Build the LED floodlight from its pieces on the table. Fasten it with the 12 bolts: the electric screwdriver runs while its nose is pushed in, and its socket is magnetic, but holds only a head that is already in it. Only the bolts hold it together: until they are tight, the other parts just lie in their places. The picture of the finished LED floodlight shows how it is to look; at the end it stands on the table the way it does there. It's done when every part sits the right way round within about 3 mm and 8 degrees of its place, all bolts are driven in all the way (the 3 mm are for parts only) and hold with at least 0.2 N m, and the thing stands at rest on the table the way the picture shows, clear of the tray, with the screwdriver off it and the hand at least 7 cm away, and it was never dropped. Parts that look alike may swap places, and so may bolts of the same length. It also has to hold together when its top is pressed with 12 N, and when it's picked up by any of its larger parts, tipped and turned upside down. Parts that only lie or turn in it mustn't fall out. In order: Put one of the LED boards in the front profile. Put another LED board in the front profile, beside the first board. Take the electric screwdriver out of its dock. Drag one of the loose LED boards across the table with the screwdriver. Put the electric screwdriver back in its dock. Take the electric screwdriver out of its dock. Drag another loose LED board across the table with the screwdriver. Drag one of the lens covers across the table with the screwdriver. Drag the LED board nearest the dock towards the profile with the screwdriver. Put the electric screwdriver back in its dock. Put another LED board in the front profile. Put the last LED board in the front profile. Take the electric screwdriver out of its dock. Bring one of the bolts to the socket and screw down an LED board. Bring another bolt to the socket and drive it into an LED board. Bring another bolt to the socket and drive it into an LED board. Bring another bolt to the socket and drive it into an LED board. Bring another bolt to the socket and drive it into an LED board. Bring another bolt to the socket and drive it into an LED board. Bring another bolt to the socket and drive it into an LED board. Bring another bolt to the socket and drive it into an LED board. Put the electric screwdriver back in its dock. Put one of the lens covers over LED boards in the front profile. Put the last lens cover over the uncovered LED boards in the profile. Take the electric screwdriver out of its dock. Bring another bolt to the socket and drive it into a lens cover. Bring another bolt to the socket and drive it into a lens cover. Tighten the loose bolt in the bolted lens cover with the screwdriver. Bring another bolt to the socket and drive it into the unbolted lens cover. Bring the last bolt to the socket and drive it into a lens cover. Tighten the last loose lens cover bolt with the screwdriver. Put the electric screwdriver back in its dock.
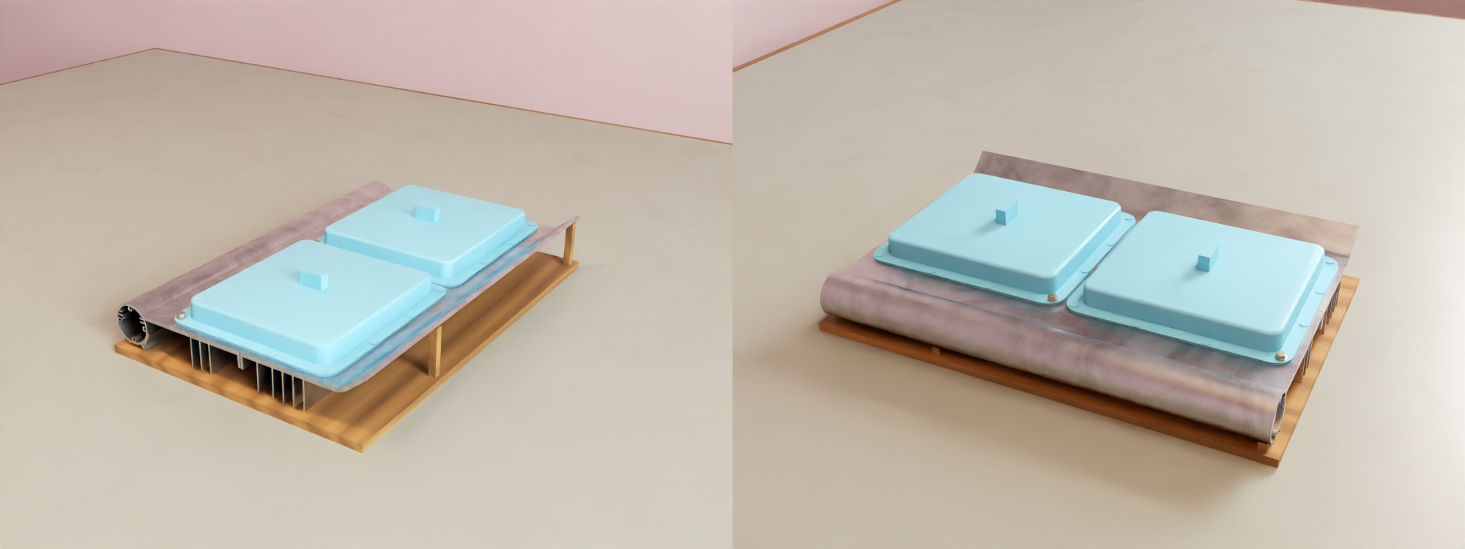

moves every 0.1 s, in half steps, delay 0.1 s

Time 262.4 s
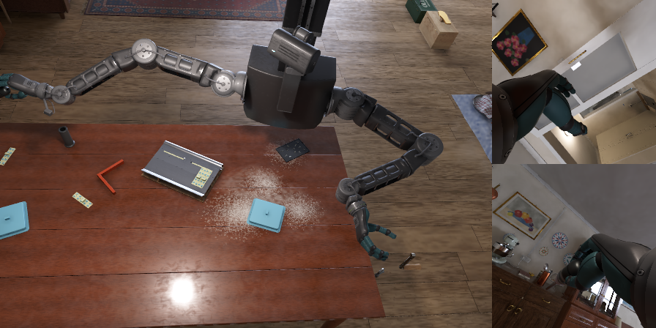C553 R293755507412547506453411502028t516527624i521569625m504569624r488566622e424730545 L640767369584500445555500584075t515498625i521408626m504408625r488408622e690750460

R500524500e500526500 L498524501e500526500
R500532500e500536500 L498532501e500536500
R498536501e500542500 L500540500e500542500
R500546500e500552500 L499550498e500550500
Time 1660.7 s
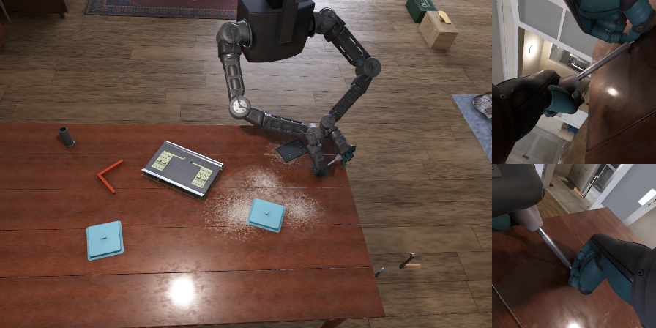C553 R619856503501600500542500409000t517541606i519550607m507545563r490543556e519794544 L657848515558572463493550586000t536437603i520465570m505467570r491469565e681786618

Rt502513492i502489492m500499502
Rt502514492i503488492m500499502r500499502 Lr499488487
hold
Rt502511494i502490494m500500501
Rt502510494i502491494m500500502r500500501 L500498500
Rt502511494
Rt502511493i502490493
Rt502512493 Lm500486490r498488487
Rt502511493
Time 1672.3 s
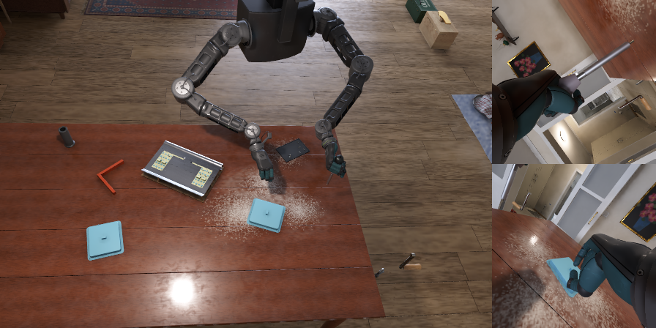C553 R553831472515591461533458416003t517534606i518560608m506544574r490540566e456779551 L633796462579506439562494579000t536437603i520465570m506466570r491469565e655759582

B500500479
B500500470
B500500462
B500500454
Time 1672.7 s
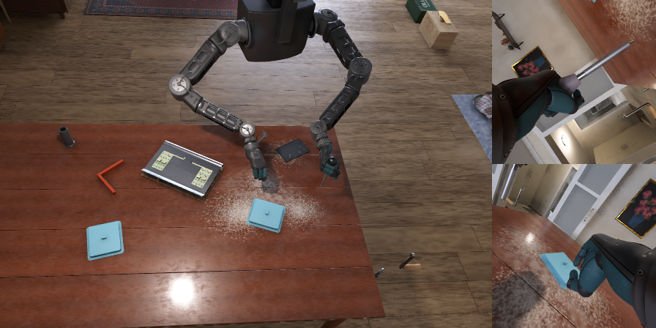C553 R544831473513591460528458414003t517534606i518560608m506544574r490540566e452779556 L622796458575506434566494575000t536437603i520465570m506466570r491469565e652759576

B500500446
B500500439
B500500434
Lm499487489 B500500429
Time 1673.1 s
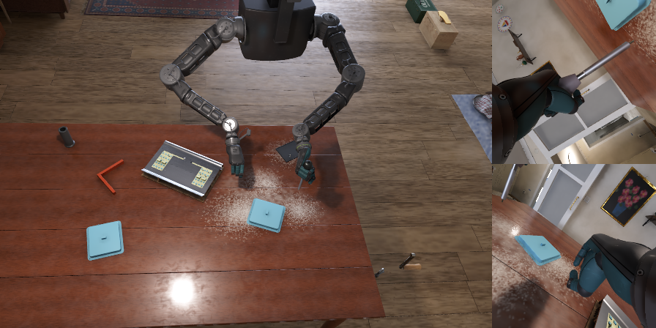C553 R513831478505591458512458410003t517534606i518560608m506544574r490540566e436779580 L588796449562506422578494562000t536437603i520465570m506466570r491469565e637759558

B500500424
B500500420
B500500419
B500500418
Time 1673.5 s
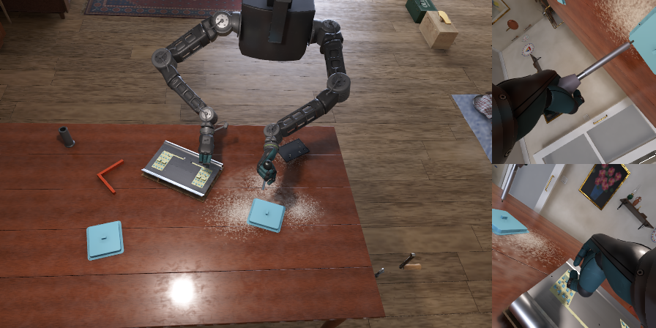C553 R477831493496591458491458410003t517534606i518560608m506544574r490540566e426779610 L543796447543506410590494542000t536437603i520465570m505467570r491469565e615759542

B500500418
B500500418
Lm500486490 B500500421
B500500424
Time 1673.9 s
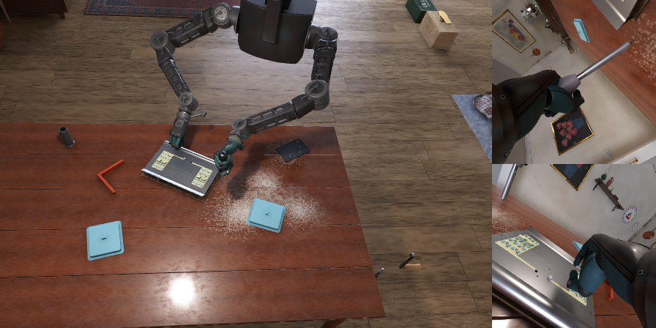C553 R444831517485591460469458415003t517534606i518560608m506544574r490540566e422779643 L497796456519506402598494519000t536437603i520465570m505467570r491469565e590759531

Lr498488487 B500500428
L500498500501502502500 B500500433
B500500439
Lr499488487 B500500446
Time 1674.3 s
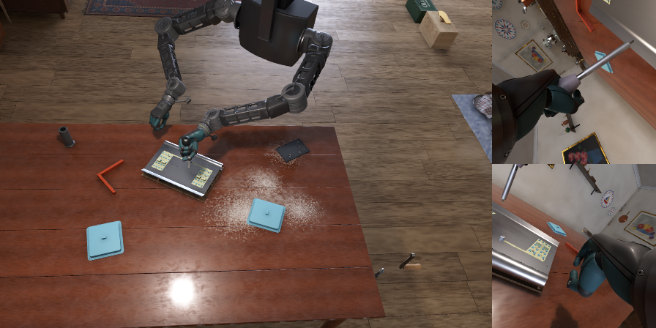C553 R423831540478591464454458422003t517534606i518560608m506544574r490540566e425779664 L463796471500506400600494500000t536437603i520465570m505467570r491469565e572759527

L502500499500500500500 B500500454
B500500462
B500500470
B500500479
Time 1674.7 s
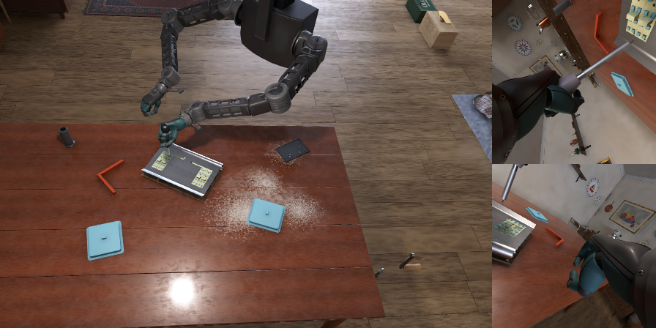C553 R409831562473591468442458430003t517534606i518560608m506544574r490540566e430779686 L438796488485506401599495485000t536437603i520465570m505467570r491469565e553759526

B500500489
hold
hold
hold
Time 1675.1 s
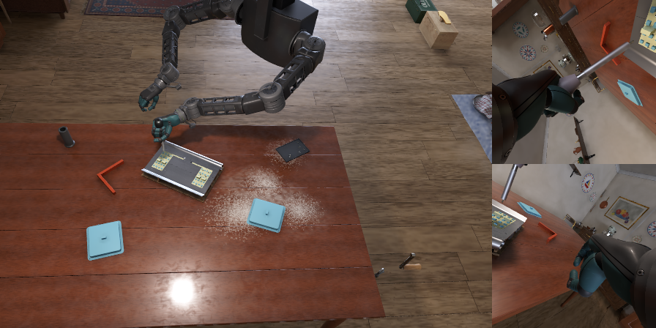C553 R407831566472591468440458432003t517534606i518560608m506544574r490540566e431779688 L434796491482506402598495482000t536437603i520465570m505467570r491469565e551759526

Lm500486490
hold
L500498500502500499500
hold
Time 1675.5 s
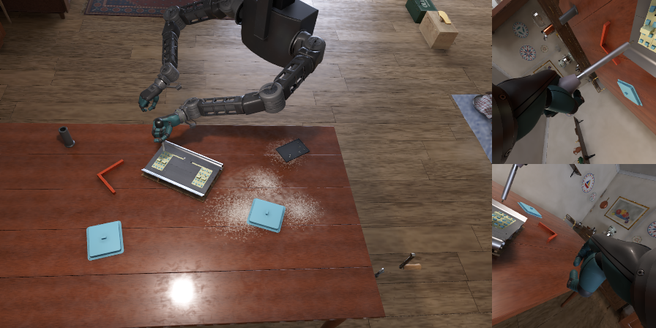C553 R407831566472591468440458432003t517534606i518560608m506544574r490540566e431779688 L434796491482506402598495482000t536437603i520465570m505467570r491469565e551759526

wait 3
Lr500488487
hold
L501502497
L505512493r499488487
